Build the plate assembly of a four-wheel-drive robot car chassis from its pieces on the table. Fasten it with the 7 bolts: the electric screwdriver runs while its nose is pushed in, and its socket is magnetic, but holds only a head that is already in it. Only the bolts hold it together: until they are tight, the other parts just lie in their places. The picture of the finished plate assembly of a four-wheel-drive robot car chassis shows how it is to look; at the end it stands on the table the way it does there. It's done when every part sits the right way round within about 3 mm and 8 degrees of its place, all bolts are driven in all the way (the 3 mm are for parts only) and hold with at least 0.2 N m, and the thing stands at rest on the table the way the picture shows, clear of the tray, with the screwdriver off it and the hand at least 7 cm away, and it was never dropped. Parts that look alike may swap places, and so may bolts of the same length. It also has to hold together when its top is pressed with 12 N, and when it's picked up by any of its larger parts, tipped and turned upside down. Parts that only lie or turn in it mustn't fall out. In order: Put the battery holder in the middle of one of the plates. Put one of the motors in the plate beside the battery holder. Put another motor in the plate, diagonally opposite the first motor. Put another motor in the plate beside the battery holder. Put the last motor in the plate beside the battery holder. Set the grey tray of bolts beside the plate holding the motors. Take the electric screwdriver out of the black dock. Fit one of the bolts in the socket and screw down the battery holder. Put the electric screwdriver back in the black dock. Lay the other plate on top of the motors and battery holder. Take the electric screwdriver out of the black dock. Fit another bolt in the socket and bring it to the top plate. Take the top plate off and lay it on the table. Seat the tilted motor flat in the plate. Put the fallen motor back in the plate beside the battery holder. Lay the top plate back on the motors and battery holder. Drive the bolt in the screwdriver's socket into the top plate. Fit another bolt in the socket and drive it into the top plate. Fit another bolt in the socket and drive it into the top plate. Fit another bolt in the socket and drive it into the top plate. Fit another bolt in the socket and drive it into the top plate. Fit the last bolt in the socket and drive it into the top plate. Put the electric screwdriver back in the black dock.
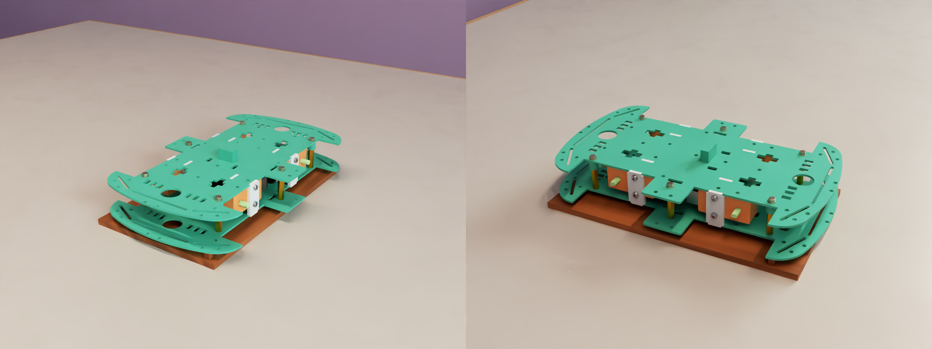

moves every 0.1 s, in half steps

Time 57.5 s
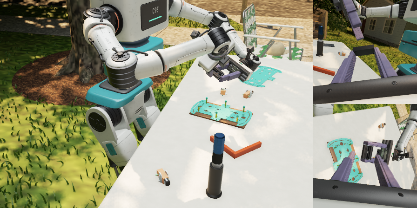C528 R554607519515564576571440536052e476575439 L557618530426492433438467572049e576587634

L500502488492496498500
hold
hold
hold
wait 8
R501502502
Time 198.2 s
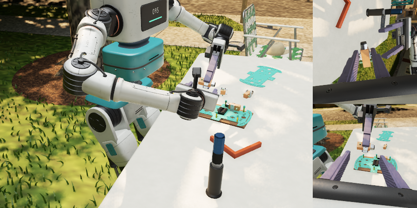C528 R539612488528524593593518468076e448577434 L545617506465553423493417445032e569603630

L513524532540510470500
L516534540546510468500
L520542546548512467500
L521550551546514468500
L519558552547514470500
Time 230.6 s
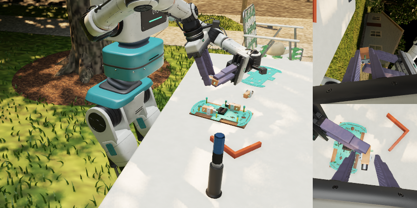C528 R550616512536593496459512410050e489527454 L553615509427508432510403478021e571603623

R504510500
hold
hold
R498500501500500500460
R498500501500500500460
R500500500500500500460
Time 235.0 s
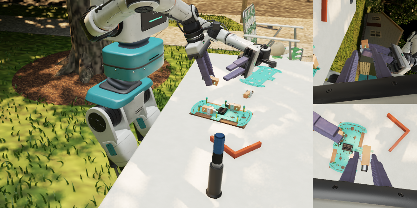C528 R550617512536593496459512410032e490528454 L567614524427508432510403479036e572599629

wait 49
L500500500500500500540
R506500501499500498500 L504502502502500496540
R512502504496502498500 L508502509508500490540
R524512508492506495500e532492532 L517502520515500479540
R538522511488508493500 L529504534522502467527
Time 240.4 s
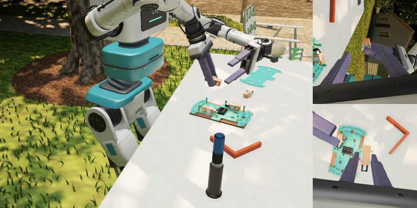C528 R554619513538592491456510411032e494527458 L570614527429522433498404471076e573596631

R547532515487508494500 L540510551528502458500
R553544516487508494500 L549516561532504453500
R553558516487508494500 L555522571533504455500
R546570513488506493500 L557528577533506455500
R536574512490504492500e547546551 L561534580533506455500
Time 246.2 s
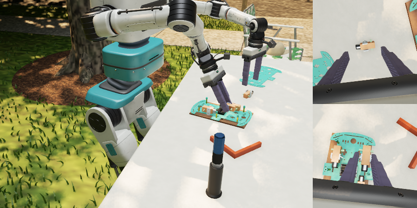C528 R572651519543586472448499415031e518548482 L609646577500600500427500432085e576574644

R497512499506500501500
R498522501510500505500e496508486
R500532500513498506500 Le502492499
R500530500510498505500
R500520500
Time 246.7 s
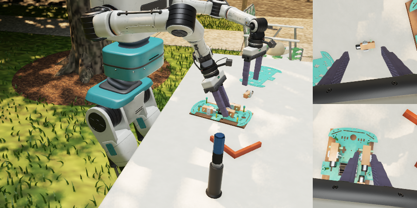C528 R572657519540589480448504414031e517551479 L609646577500600500427500432085e577573644

R500512500503500501500
R501510502
R502508499
R500506500
hold
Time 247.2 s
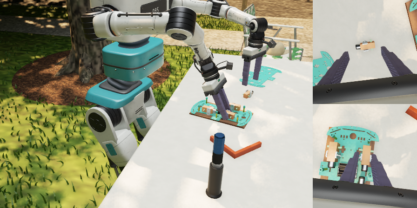C528 R572659519540590481448505415031e518553478 L609646577500600500427500432085e577573644

hold
hold
hold
hold
hold
R500502500
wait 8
R501502502
hold
R502502503
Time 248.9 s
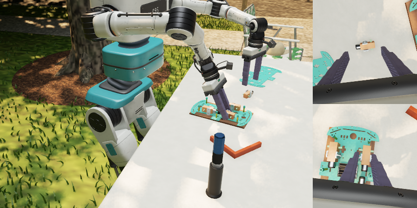C528 R572659519540590481448505415031e518553479 L609646577500600500427500432085e577573644

hold
R500504504
R500502504498500501500
R500502504498500504500
R502502503496500505500
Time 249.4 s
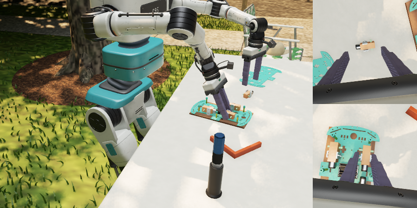C528 R572660519538590478448501415031e518554480 L609646577500600500427500432085e577573644

R502502503495500503500
R503502501
hold
R502502499497500495500
R500502500495500492500
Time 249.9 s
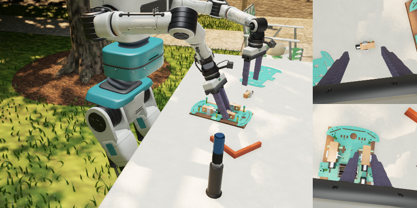C528 R572660519539588475448499415031e519554483 L609646577500600500427500432085e577573644

R500504500495498492500
R500504500496500491500e500512500
hold
R500504500500500500500
hold
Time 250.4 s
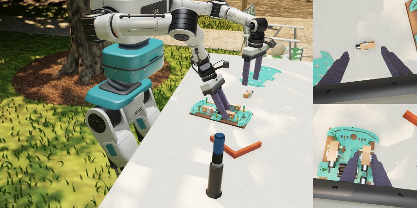C528 R572660519544586472448499415031e520555484 L609646577500600500427500432085e577574644

hold
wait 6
R500504500500500500514
R500504500500500500509
hold
hold
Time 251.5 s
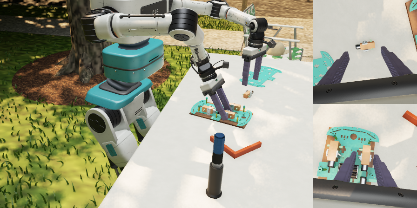C528 R572660519544585472448499415045e520555484 L609646577500600500427500432085e577574644

hold
R501502497
hold
R499498498
R499494498
R498484501
R496470500
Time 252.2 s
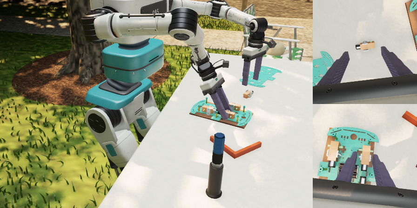C528 R572658519544586472448499415040e519554483 L609646577500600500427500432085e577574644

R492456503
R488444508
R489448509
R493464504e492470498
R498480501
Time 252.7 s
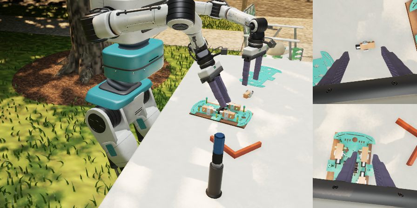C528 R569646520544585472448499415040e517546482 L609647577500600500427500432085e577574644

hold
hold
hold
hold
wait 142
L500506500
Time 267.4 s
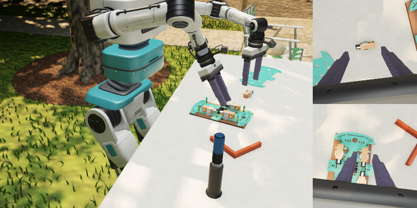C528 R569645521544586472448499415040e517545482 L609647577500600500427500432085e577575644

L502516499
L501530497
L500544496501500502500
L500548496
L500546500
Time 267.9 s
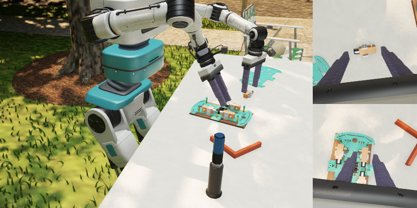C528 R570645521544586472448499415040e517545482 L609657576499600500427500432085e577578642

L501538502
L501526502
L500518500
L500512500
L500506500
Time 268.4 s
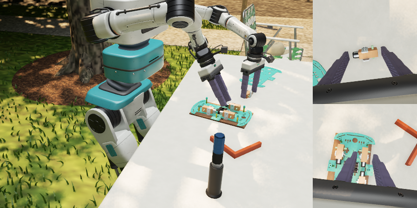C528 R569645521544586472448499415040e517545482 L609663576499600500427500432085e576581641

hold
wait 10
L500500500500500500460
L500500500500500500460
L500500500500500500460
hold
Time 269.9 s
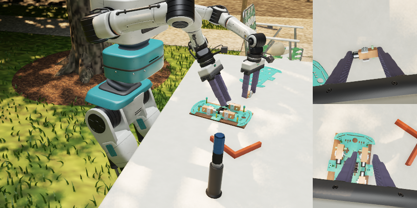C528 R569645521544586472448499415040e517545482 L609663576499600500427500432062e576581641

L500500500500500500460
L500500500500500500490
L500500500500500500490
L500500500500500500490
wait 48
R500498500502500499509 L500498500
R498494501508502497500 L499492498
R498484501516506495500 L499480498
R496474498527512490500 L498464497497498502500
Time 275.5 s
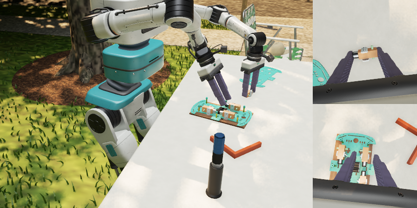C528 R569644521545586475447503415044e515544478 L609662576499600500427500432062e576580642

R493466497536516486500 L492450491489496505500
R491460497542516485500 L481440481479496511500
R488458496548518486500e434504409 L473432472470494517500
R487460494552520488500 L462428463462492522500
R486464493554518491500 L452430455456490524500
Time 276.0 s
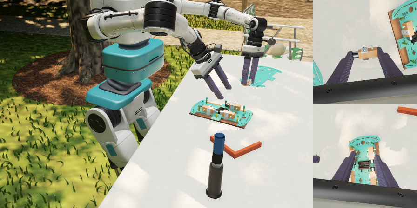C528 R567632520555583504437545437049e499545455 L603644570488597477432475431062e574576650

R485468491553518494500e413530423 L444434450455490526500
R485466488553516497500 L439438446456490528500
R482468488554514499500 L438444447456492528500e477500534
R479472485553514501500 L435446447455492529500
R479474485554512506500 L430450443453492530500
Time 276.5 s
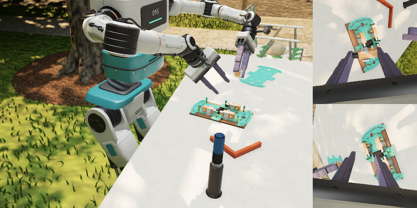C528 R561623516560571536431569478049e474554437 L586627555470573438450433446062e567576661

R479476485553510509500 L429458441454494532500
R480480487550510508500 L435466444456494531500
R482482488549508509500e434546486 L440472448457494530500
R481486486549506514500e434580490 L443476451456496531500e487544499
R478482488550504515500 L446478454455498534500
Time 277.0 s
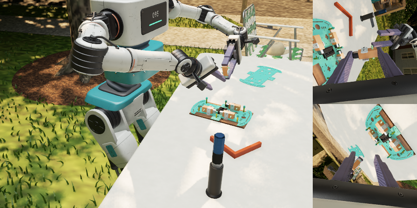C528 R556619513559555559425564515049e454565432 L570618541460535415473407475062e562585664

R478484488551502517500 L459484462458498531500
R478488492552500519500 L466492472463498528500
R480486491553498520500 L478494484472498520500
R483486492553494520500 L487496491483500511500
R485490495550492522500 L496498498492500505500
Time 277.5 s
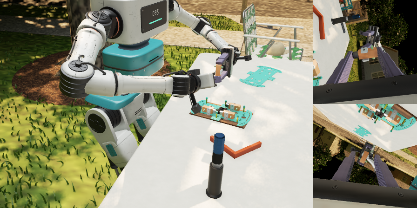C528 R550614509550527582415531542049e446580434 L561615533458493410498400508062e558599659

R488492500546492523500
R496494512535494518500 L498500501
R505500526525494513500
R518504539514496507500
R524506549
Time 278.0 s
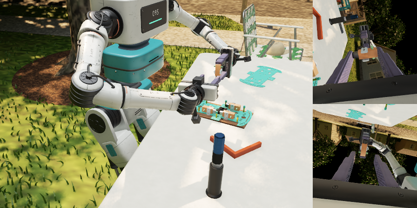C528 R550613514543508590410505542049e451588436 L560615533458492410499400509062e558600659

R526504548501500502500
R523504543
R515504531
R507500519
R503500508
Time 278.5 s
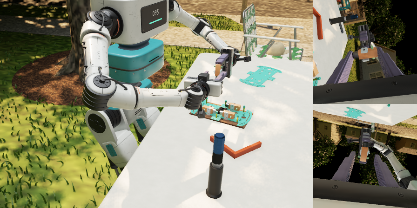C528 R556614524542508590409504542049e458591438 L560615533458492410499400509062e558600659

hold
hold
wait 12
R501500502
R503500505
R508502512
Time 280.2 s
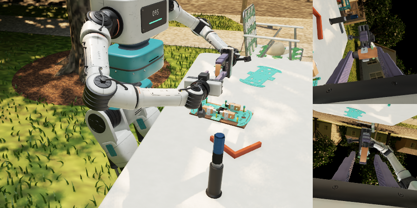C528 R556614525542508590409504542049e459591438 L560615533458492410499400509062e558600659

R511504521
R516504528
R517502530502498499500
R515504526
R511504524
